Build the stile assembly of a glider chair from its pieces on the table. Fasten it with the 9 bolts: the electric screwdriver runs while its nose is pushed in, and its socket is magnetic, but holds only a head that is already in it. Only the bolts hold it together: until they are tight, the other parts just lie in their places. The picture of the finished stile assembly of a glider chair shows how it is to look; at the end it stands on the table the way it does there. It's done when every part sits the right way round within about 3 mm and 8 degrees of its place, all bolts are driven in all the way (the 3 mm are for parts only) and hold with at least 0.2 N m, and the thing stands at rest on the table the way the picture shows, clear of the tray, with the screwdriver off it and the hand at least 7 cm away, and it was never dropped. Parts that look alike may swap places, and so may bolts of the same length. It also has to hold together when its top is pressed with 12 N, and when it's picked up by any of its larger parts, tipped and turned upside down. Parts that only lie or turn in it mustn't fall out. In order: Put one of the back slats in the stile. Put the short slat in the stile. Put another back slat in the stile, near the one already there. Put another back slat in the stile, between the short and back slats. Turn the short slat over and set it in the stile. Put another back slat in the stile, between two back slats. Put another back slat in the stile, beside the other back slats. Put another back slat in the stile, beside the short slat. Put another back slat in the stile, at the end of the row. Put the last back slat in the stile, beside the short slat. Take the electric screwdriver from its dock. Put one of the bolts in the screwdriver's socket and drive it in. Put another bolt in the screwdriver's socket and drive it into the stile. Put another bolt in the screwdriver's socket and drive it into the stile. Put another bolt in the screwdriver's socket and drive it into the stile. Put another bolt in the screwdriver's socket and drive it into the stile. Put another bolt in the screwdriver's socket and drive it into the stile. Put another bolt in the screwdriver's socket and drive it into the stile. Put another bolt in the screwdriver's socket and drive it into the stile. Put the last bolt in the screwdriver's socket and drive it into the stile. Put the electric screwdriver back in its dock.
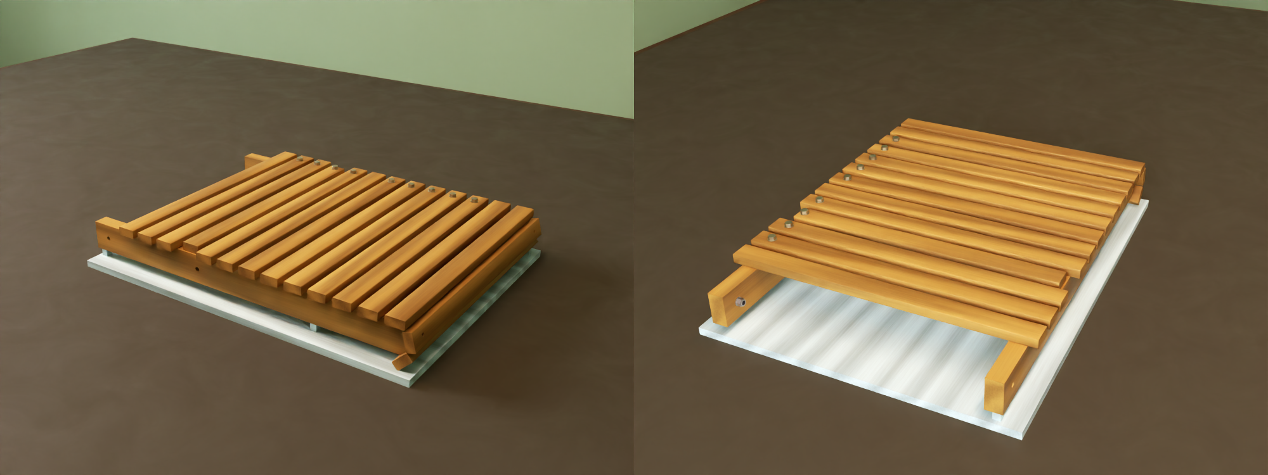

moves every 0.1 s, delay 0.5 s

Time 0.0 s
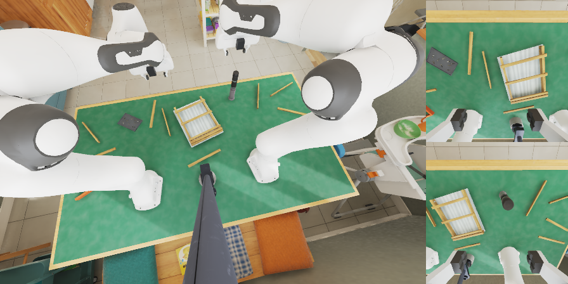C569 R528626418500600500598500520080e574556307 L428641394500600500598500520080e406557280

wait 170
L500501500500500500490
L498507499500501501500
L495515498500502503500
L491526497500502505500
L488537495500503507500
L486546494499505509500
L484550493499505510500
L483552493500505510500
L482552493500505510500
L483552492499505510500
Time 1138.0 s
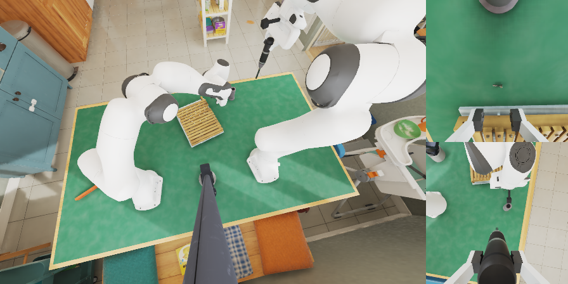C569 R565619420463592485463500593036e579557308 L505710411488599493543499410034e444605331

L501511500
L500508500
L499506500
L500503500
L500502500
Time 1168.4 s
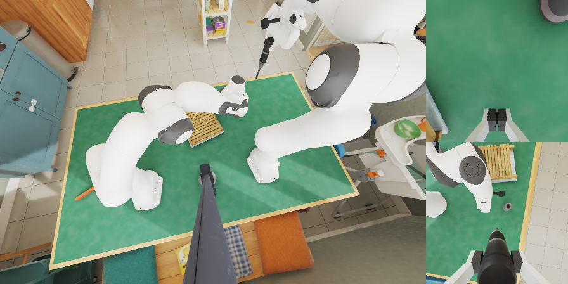C569 R565619420463592485463500593036e579557308 L532710389502600498591499542002e459602315

L489467507486495487500
L488470508486495487500
L488474508486495487500
R499499500 L489477508486495487500
R493499499500499500500 L488482508485495488500
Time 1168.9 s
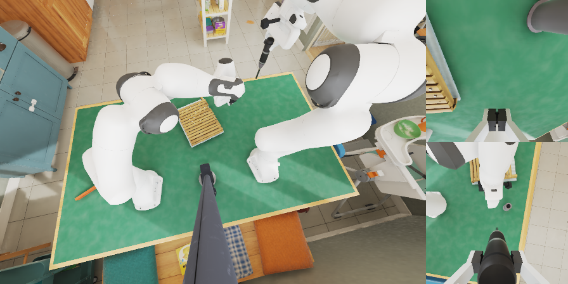C569 R565619420463592485463500593036e579557308 L528691393524595482585489551002e446591319

R485500497500497500500 L488485508485495488500
R474501494500495500500 L488489508485496488500
R466502493500494500500 L488493508485496488500
R457502491500493500500 L487497508485496488500
R453502490500493500500 L487500508484497488500
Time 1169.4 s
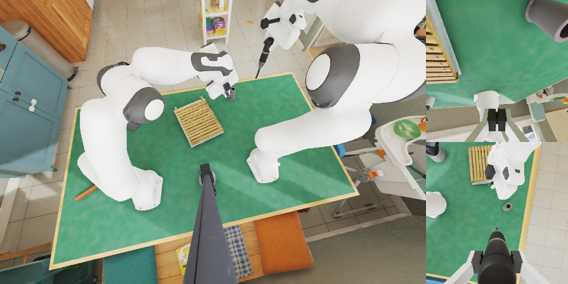C569 R564619419463591485463500593036e579557308 L522677397546580463577484562002e436588324

R451503490500492499500 L488504508484497488500
R451503490500492500500 L488507508484497488500
R450503490500492500500 L488511508484497488500
R451502490501492501500 L487515508484498488500
R451502490500492501500 L487518508484498489500
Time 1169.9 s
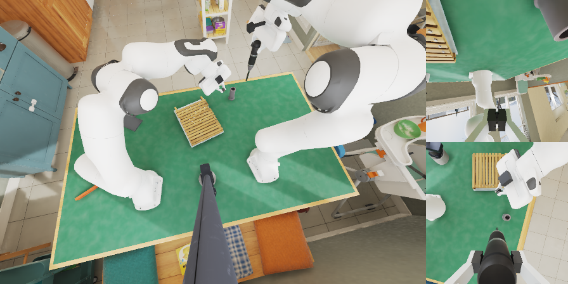C569 R545620415465592481453500588036e577556307 L515674401564557449569486571002e428593333

R454502491500493501500 L488519508485498490500
R460504492500494500500 L490518507488499491500
R469506493500495500500 L492516505490499492500
R480512495500496500500 L494511504493499495500
R490516498 L497507502495500497500
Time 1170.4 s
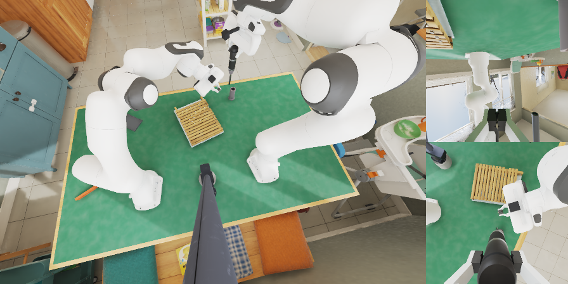C569 R518622410468592476440500580036e574557310 L509680405575527440564494577002e422607343

R497516499 L499502501
R500510500 L499503500499500499500
R501505500
L500500500
hold
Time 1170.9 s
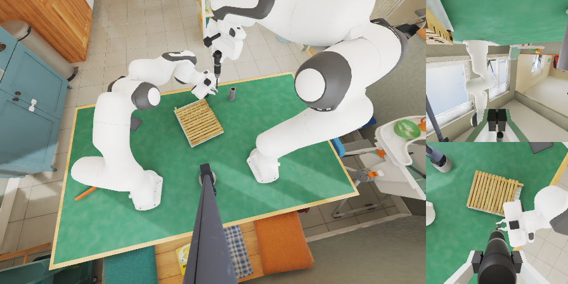C569 R504628407470592473433500575036e571557315 L505686407578508438562499578002e419620348

hold
hold
hold
hold
hold
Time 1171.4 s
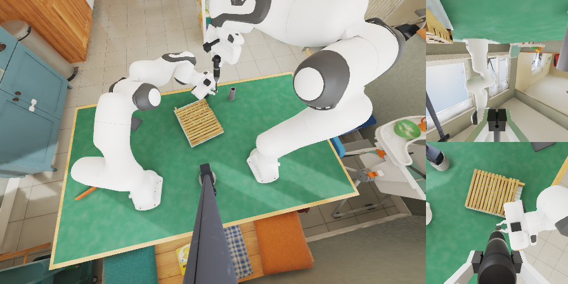C569 R503631407470592474434500575036e571557315 L505686408578507438562499578002e418621349

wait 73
R500501501
R499503501
R499504500
R500503500
R501502500
R501503500
R500504500500500500500
R500504500 L500498500500500500496
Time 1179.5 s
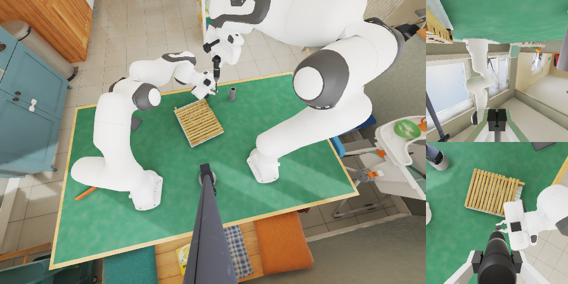C569 R503632407470592474434500575036e570557316 L505687408578507438562499578002e418621349

R500503500
R500503500
R500504500 L500498500500500500509
R500505500
hold
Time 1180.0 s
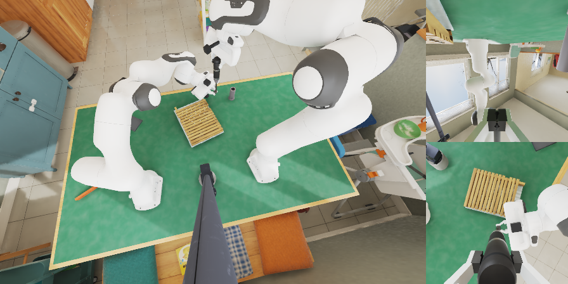C569 R503634407470591473433500575036e570557316 L505687407578507438562500578002e418621349

hold
hold
hold
R500501500500502500500 L500499500500500499509
R500498500500504500500 L500498500
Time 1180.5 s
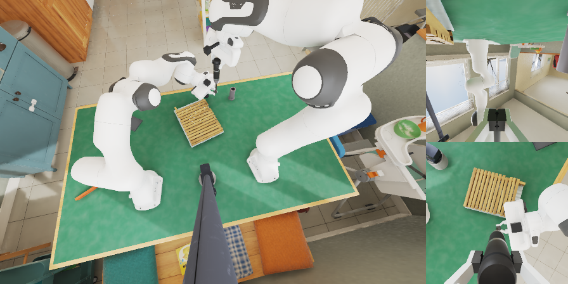C569 R503635407470591473433500575036e570557316 L505687407578508438562500578001e418621349

R500499499501507500500
R499497500501508500500
R499498500500511500500
R500499500500513500500
R500499500500515500500
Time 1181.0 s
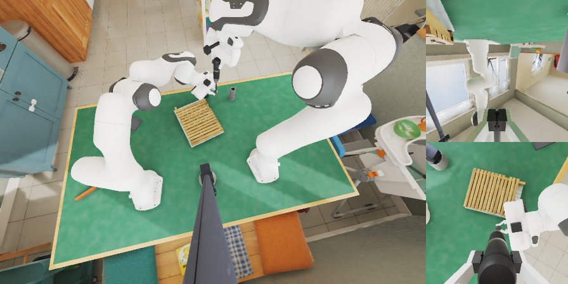C569 R503634407469591474435500576036e570557316 L505687407578507438562499578003e418621349

R500499501500515500500
R500499501500513500500
R500499500500511500500
R500499500500508500500
R500499500500505500500
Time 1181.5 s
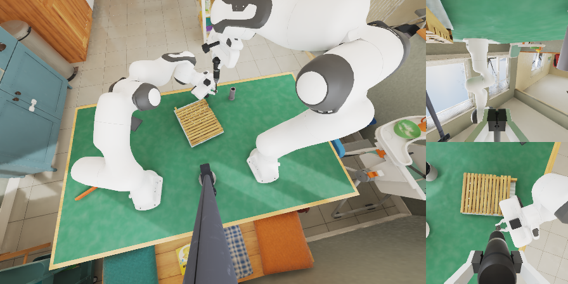C569 R503634407464592481453500588036e572557311 L505686407578507438562499578002e418621349

hold
R500499500500501500500
hold
hold
hold
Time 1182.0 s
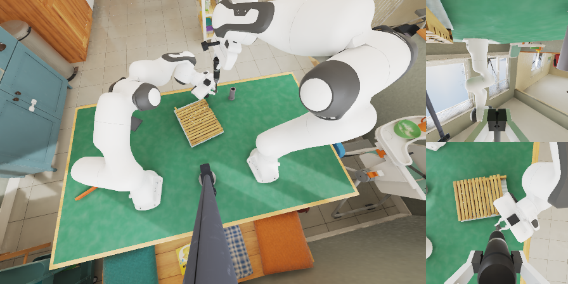C569 R503634407461592488470500596036e573557308 L505686407578507438562499578003e418621349

L500501500500500500514
L500501500500500500507
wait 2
R500497500
R500493500
R500488500
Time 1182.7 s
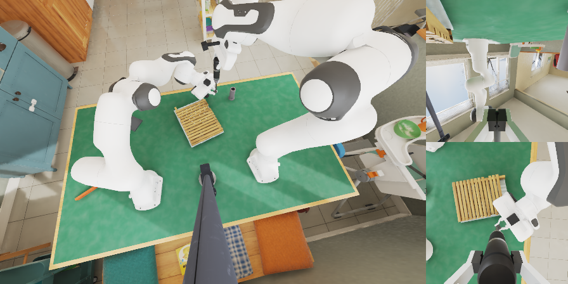C569 R503634407461592489471500596036e573557308 L505687407578507438562499578007e418621349

R500487501
R500489500
R500493500
hold
hold
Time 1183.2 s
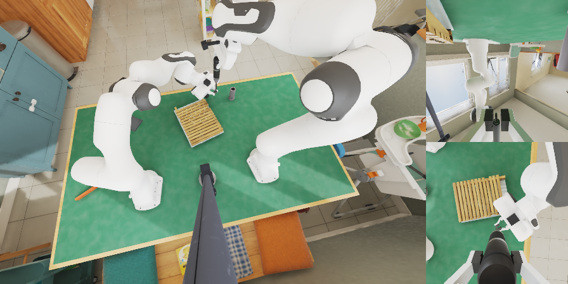C569 R503631407461592489471500596036e573557307 L505687407578507438562499578009e418621349

hold
hold
hold
hold
hold
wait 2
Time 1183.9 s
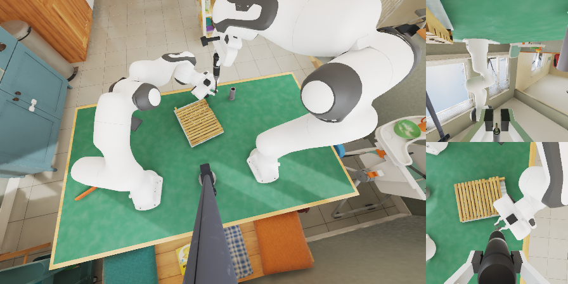C569 R503629407461592489471500596036e573557307 L505687407578507438562499578009e418621349

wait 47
R500497497500499500500e497500495 L496499504
R501497491 L490498508500500500540
R501503480500497500500 L480495508500500500540e495496500
R502512468500494500500 L472492503500500500540
R502519458500492499500 L464486498500500500531
R503521453500492499500 L458482493
R503522451500492499500 L454479490
R504521451500492500500 L453480488
R504520454499492500500 L451482488
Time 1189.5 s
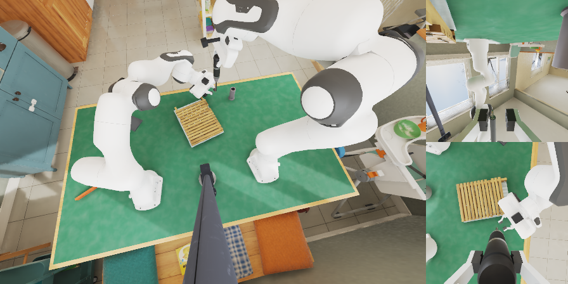C569 R503630401462591487468500595036e574557300 L499685410578507438562499578036e416619349

R504518459499493500500 L451484487
R504517468500494499500 L450487486
R503516478500496500500 L449489485
R501515488 L449491485
R500513496 L449492485
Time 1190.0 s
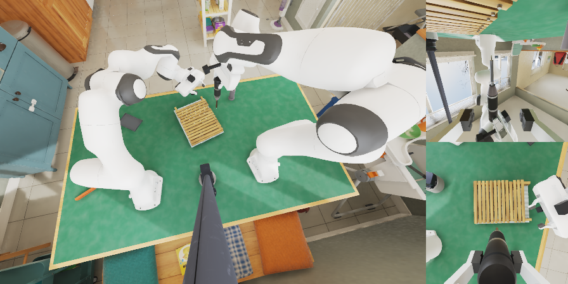C569 R505642376464592483454499589036e581560284 L476676405579507439562499579060e405602344

R500507499 L449493484
R501502500 L449493484
L449494485e487491492
L449494485
L451495485
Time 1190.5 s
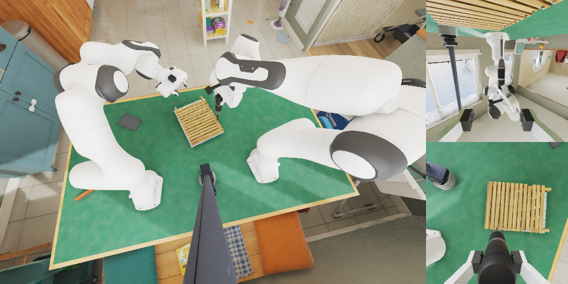C569 R506651364465591480448499585036e584562280 L449670398579507439562499579060e395592338

L452495486
L459496488
L465495490
L475497492
L483498495
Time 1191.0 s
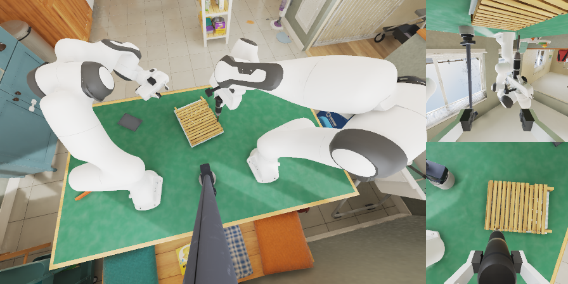C569 R506653363465591479448499585036e584562280 L422666390579507439561499579060e387587333

L492500498
hold
hold
hold
L500500500
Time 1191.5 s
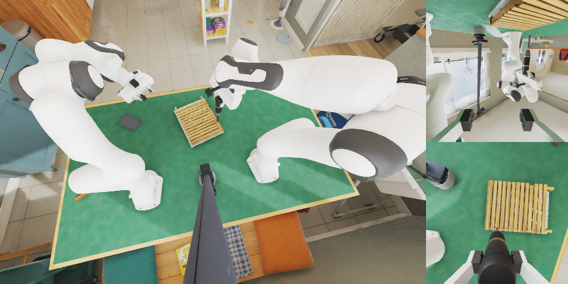C569 R506653363465591479448499585036e584562280 L404664384579507438562499579060e382586331

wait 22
R500501501
R501505501
R501507500
R501506500
R501504501
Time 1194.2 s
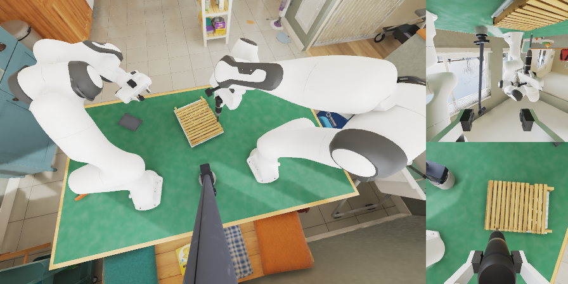C569 R506653363465592479448499585036e584562280 L403664384578507438562499578060e381586331

R500503501
R500502500
R500501500
R500501500
R500502500
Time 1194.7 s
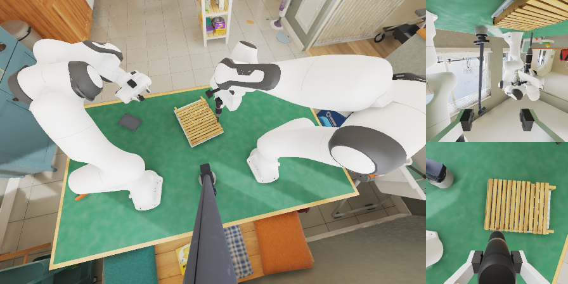C569 R507656364465592479448499585036e583561282 L403664384578507438562499578060e381586331

R500502500
R501501500
R501501500
hold
R500499500
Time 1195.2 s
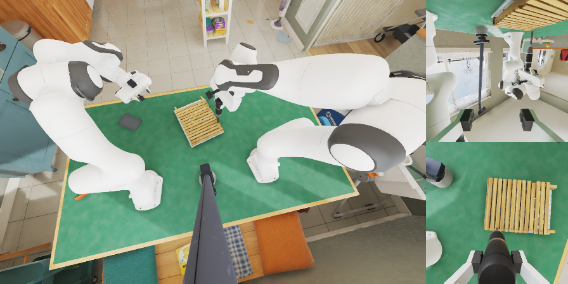C569 R506658364465592479448499585036e583561283 L403664384578507438562499578060e381586331

hold
hold
hold
hold
hold
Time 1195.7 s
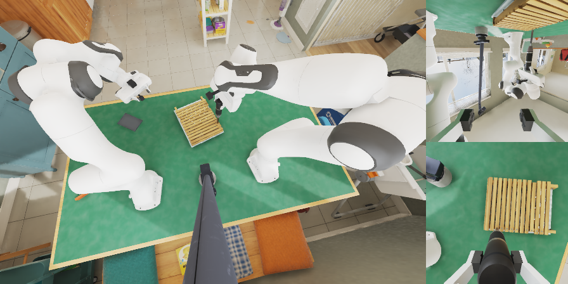C569 R507658364465591479448499585036e582560283 L403664384578507438562499578060e381586331

hold
hold
hold
hold
hold
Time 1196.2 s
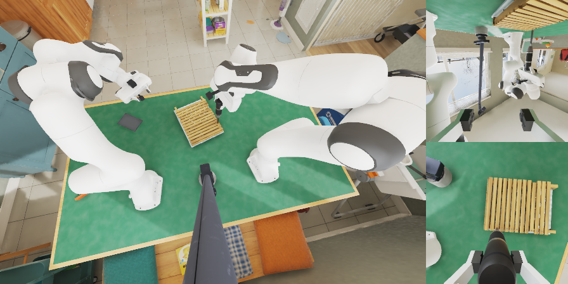C569 R507658364465592479448499585036e582560283 L403664384578507438562499578060e381586331

hold
hold
hold
hold
hold
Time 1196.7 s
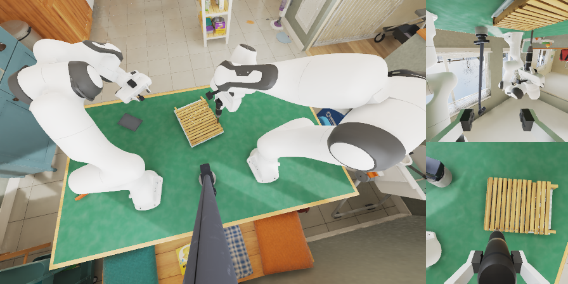C569 R507658364465592479448499585036e582560283 L403664384578507438562499578060e381586331

hold
hold
hold
hold
hold
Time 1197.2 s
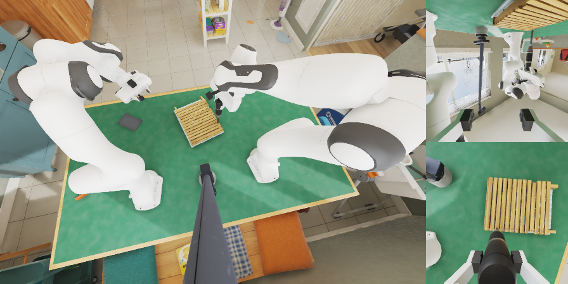C569 R507658364465592479448499585036e582560283 L403664384578507438562499578060e381586331

hold
hold
hold
hold
R500499500
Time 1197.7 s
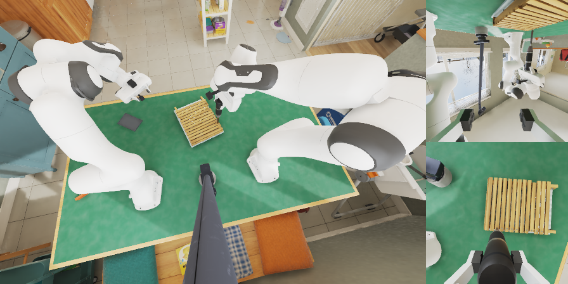C569 R507658364465592479448499585036e582560283 L403664384578507438562499578060e381586331

R500500500
R500501500
R500502500
hold
hold
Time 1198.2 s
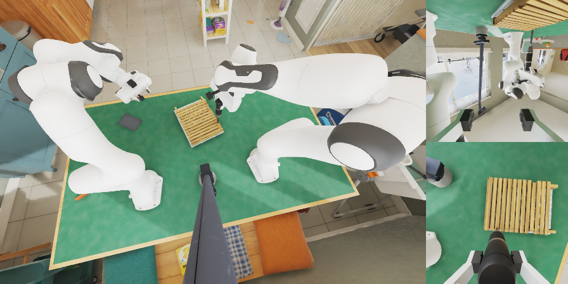C569 R507658364465592479448499585036e582560283 L403664384578507438562499578060e381586331

hold
hold
hold
hold
hold
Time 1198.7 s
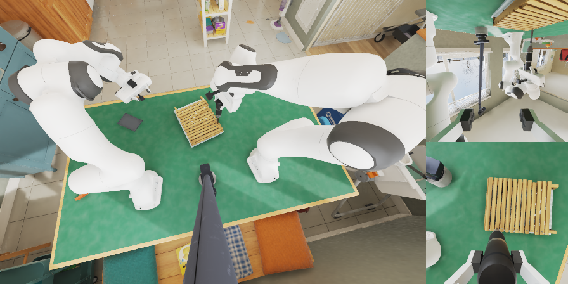C569 R506659364465591479448500585036e582560284 L403664384578507438562499578060e381586331

hold
hold
hold
hold
hold
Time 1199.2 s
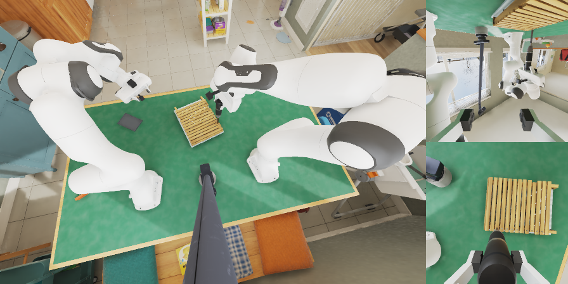C569 R506659364465591479448500585036e582560284 L403664384578507438562499578060e381586331

hold
hold
hold
hold
hold
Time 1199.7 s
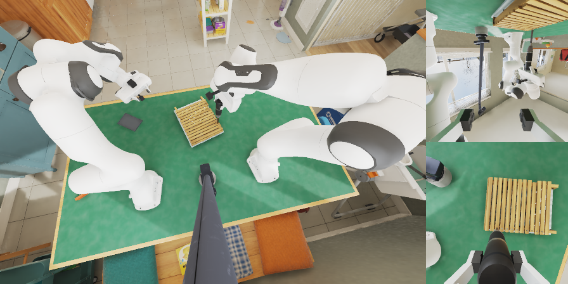C569 R506659364465591479448500585036e582560284 L403664384578507438562499578060e381586331

hold
hold
hold
hold
hold
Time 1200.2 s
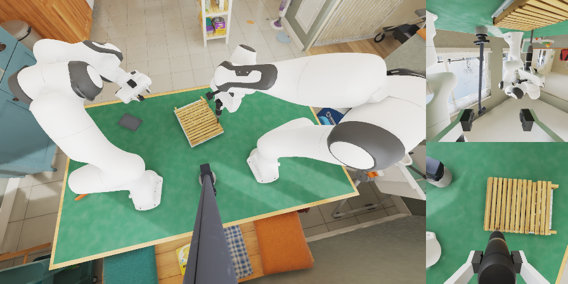C569 R506659364465591479448500585036e582560284 L403664384578507438562499578060e381586331

hold
hold
hold
hold
hold
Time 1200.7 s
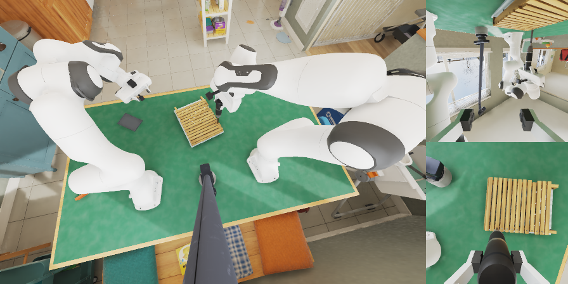C569 R506659364465591479448500585036e582560284 L403664384578507438562499578060e381586331

R500499500
R500498501
hold
R501499501
R501500501
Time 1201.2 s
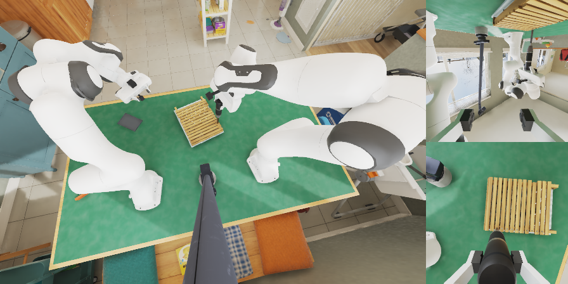C569 R506659364465591479448500585036e582560284 L403664384578507438562499578060e381586331

R500501501
hold
R500500500501499499500
hold
hold
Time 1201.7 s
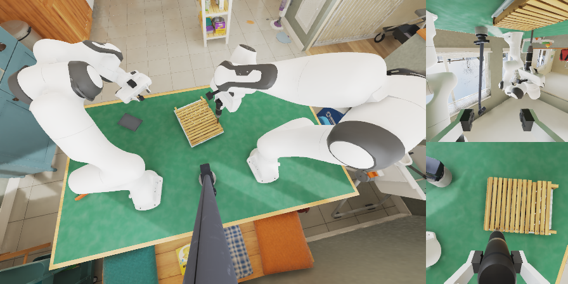C569 R507659364465591479448500585036e582560284 L403664384578507438562499578060e381586331

hold
hold
hold
hold
hold
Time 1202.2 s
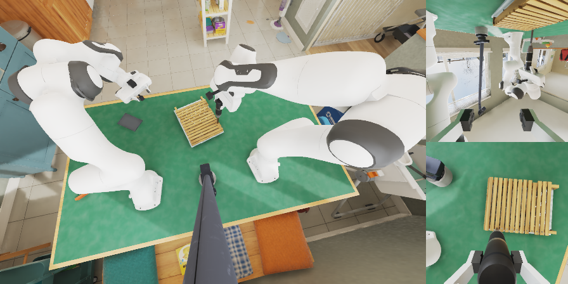C569 R507659364465591479447500585036e582560284 L403664384578507438562499578060e381586331

hold
hold
hold
hold
hold
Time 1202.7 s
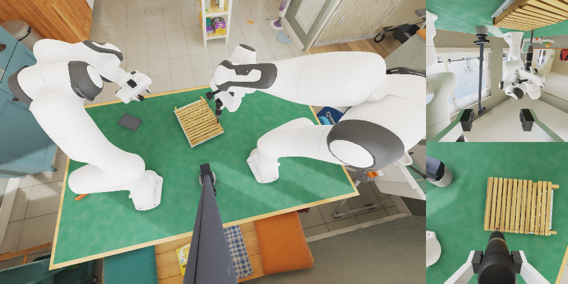C569 R507659364465591479447500585036e582560284 L403664384578507438562499578060e381586331

hold
hold
hold
hold
hold
